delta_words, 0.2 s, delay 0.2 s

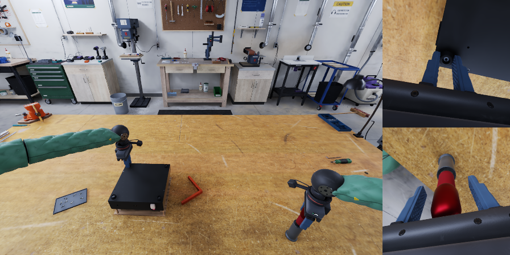R 448 656 359, -1 100 0, 51 0 86, 70. L -357 679 676, 0 100 0, 0 0 -100, 21. Camera 1570, 0 54 84, 100 0 0

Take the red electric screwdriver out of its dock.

R right 0 tipaway 0 close 46 L right 0 tipaway 0 close 21
